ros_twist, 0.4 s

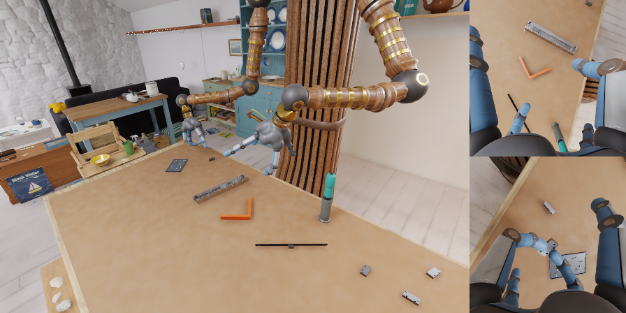R 437 -477 105, -1 29 -96, 99 -15 -5, 13, tips 0 -15 163, 115 0 177, 0 17 163, -116 0 177. L 561 150 293, 1 -48 -88, -48 -77 41, 130, tips 0 76 179, 144 0 159, 0 -73 179, -144 0 159. Base. Camera 1161 658 737, -59 -65 -49, -71 70 -7

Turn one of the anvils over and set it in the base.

right_twist: {linear: {x: 0.077, y: 0.190, z: 0.075}, angular: {x: 0.66, y: 0.33, z: -0.68}}
right_gripper: {position: 0.000}
right_thumb: {thumb_x: 0.000, thumb_y: 0.000, thumb_z: 0.000}
right_index: {index_x: 0.000, index_y: 0.000, index_z: 0.000}
right_middle: {middle_x: 0.000, middle_y: 0.000, middle_z: 0.000}
right_ring: {ring_x: 0.000, ring_y: 0.000, ring_z: 0.000}
left_twist: {linear: {x: 0.016, y: -0.083, z: -0.034}, angular: {x: -0.66, y: -0.41, z: -0.53}}
left_gripper: {position: 0.121}
left_thumb: {thumb_x: 0.000, thumb_y: -0.016, thumb_z: 0.000}
left_index: {index_x: 0.000, index_y: 0.000, index_z: 0.000}
left_middle: {middle_x: 0.000, middle_y: 0.017, middle_z: 0.000}
left_ring: {ring_x: 0.000, ring_y: 0.000, ring_z: 0.000}
cmd_vel: {linear: {x: 0.000, y: 0.000}, angular: {z: 0.000}}
